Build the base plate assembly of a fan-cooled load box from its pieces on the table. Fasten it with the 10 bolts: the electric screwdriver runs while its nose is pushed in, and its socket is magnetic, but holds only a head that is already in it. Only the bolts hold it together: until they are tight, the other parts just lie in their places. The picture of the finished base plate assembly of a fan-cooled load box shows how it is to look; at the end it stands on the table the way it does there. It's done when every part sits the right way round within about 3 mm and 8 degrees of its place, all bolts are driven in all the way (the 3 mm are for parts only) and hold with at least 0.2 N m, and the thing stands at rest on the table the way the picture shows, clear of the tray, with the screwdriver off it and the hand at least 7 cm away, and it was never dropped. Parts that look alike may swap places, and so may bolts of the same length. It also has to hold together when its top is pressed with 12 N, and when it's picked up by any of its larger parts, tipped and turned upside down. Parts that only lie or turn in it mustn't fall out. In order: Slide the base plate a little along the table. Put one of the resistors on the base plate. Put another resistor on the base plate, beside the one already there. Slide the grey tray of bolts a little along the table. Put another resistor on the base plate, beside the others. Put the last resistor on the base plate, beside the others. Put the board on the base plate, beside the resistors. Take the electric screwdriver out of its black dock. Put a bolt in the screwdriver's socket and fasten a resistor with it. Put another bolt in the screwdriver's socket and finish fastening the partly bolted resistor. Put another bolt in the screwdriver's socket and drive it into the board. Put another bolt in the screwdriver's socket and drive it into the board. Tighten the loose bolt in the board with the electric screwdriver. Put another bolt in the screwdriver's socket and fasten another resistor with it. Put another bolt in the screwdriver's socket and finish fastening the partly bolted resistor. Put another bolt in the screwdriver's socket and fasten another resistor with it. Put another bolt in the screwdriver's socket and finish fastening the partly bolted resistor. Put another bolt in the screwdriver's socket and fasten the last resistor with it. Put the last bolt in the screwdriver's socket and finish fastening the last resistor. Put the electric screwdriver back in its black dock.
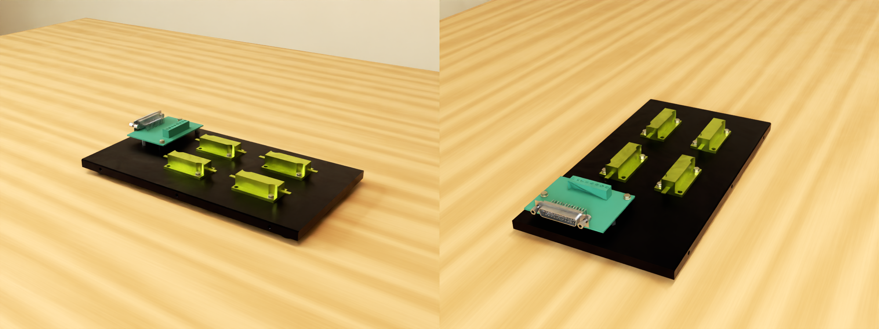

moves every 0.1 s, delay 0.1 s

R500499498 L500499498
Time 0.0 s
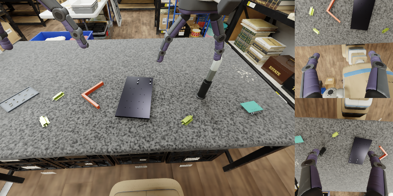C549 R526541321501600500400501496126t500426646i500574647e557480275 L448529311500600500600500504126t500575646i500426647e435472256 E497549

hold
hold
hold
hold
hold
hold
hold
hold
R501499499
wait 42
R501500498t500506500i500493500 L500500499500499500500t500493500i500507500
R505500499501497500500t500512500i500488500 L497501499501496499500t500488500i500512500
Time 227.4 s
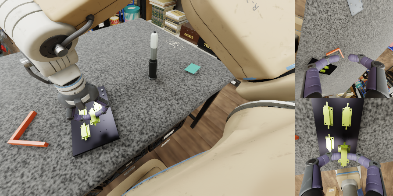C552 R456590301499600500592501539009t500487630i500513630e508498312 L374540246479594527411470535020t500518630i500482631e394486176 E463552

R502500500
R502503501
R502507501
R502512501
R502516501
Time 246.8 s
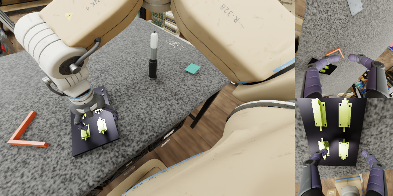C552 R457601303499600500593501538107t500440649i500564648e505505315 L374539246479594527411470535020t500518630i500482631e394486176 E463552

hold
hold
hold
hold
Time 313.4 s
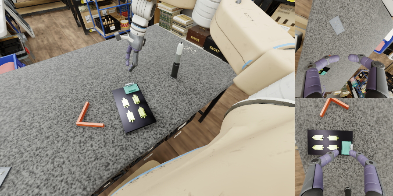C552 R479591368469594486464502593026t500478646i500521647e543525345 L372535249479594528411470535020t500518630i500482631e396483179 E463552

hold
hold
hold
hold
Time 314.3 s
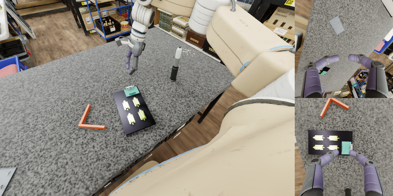C552 R479596369469594486464501593027t500478646i500522647e543530346 L371540249479594527411470535020t500518630i500482631e393486178 E463552

R518500502507490499500t500490500i500511500e513494501
R526501503510484498500t500498500i500503500e522488501
R535502506514478498500t500488500i500513500e529485500
R544503509517473497500t500496500i500503500e537484498 L501499499
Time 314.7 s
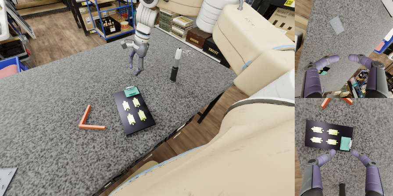C552 R485597370472596492450493587043t500470646i500529647e550528346 L371540249479594527411470535020t500518630i500482631e393486178 E463552

R549502510519469496500t500488500i500512500
R554504510521467495500
R554504510522466496500e551501490
R553505510521467496500
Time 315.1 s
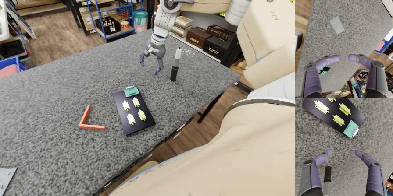C552 R505599375478597508418477553064t500459646i500540647e569524344 L371540249479594527411470535020t500518630i500482631e392486178 E463552

R554506509521466496500
R554506509521467496500
R555505510522466496500
R556505510522466495500
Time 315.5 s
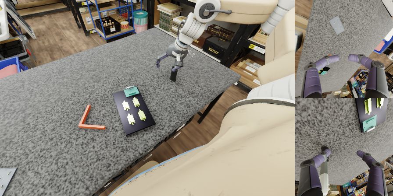C552 R528602379474593527404473500069t500457646i500542647e593529336 L371540250479594527411470535020t500518630i500482631e392486178 E463552

R551505511521468495500
R546505513520470496500e534527462
R537506513517474497500
R527507512514479497500
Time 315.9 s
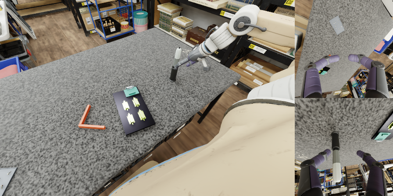C552 R550604385463584540415487449069t500457646i500543647e612540319 L371540250479594527411470535020t500518630i500482631e392486179 E463552

R515506512511485498500
R506506510507490499500
R499504507503496499500
R497502504502499499500
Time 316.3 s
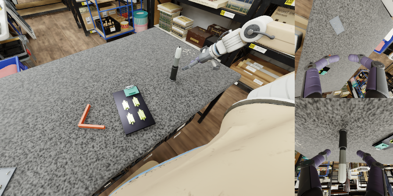C552 R557607390456579542430499429069t500457646i500543647e615542314 L371539250479594527411470535020t500518630i500482631e392485179 E463552

R497501501
hold
hold
hold
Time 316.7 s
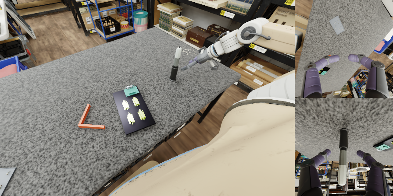C552 R556608392456579543431501428069t500457646i500543647e615542316 L371539250479594527411470535020t500518630i500482631e392485179 E463552

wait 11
R499498500
R497498502500499500500
R495500505500497500500
R492501508500496501500t500501500i500499500
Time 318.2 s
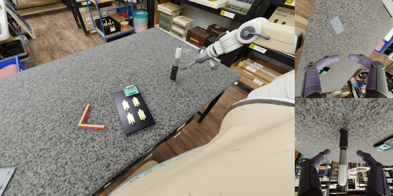C552 R556608393456579543431501428069t500457646i500543647e614542316 L371539250479594527411470535020t500518630i500482631e392485179 E463552

R490502511500495501500t500503500i500495500
R487503513500495500500t500507500i500489499
R486502513500496500500t500510499i500485498
R486501512500497500500t500513498i500483497
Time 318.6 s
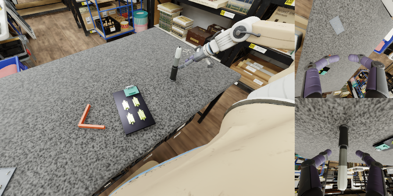C552 R552610397452579539436500423061t500460646i500538647e609539323 L371539250479594527411470535020t500518630i500482631e392485179 E463552

R488500510t500511499
R489499507t500499501i500505502e488493511
R491498505i500510502
R493497504
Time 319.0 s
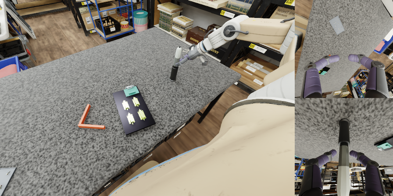C552 R547612402451579538438499421036t500472645i500524645e603538328 L371540250479594527411470535020t500518630i500482631e392486178 E463552

hold
R499497500t500499500
hold
hold
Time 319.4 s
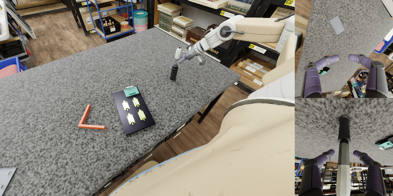C552 R545612404451579538438499421049t500467646i500533646e602537330 L371540250479594527411470535020t500518630i500482631e392486178 E463552

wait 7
Rt500502500i500498500
Rt500512500i500489500
Ri500489500
Rt500512500i500488500
Rt500511500i500489500
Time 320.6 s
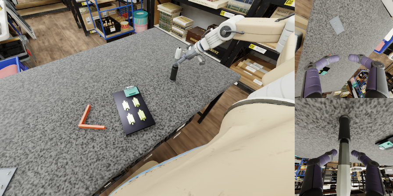C552 R545612404451579538438499421033t500476646i500525646e602537330 L371540250479594527411470535020t500518630i500482631e392486178 E463552

Rt500505500i500490500
Rt500508496i500487495
Rt500521489i500469484
Rt500532481i500456471
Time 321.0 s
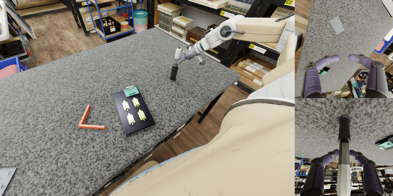C552 R545612404451579538438499421023t500481647i500520647e602537330 L371540250479594527411470535020t500518630i500482631e392486178 E463552

Rt500533481i500456470
Rt500534481i500454470
Rt500533481
Ri500454469
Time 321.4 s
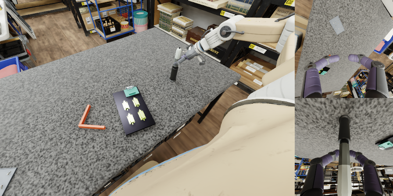C552 R545612404451579538438499421020t500483645i500519646e602537330 L371540250479594527411470535020t500518630i500482631e392486178 E463552

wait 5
Rt500533482
hold
hold
hold
R500496498
R500492499
R499486499
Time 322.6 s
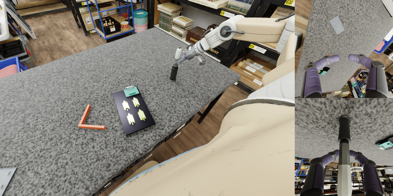C552 R545612404451579538438499421020t500483645i500519646e602537330 L371540250479594527411470535020t500518630i500482631e392486178 E463552

R499479499
R500473498
R500468498
R499463498
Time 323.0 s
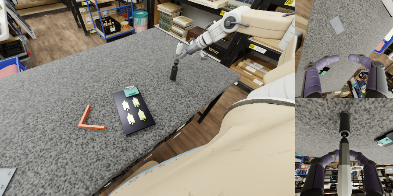C552 R545603404451579538438500421020t500483645i500519646e603536329 L371540250479594527411470535020t500518630i500482631e392486178 E463552

R499461498
R499460498
R499464498
R499468498
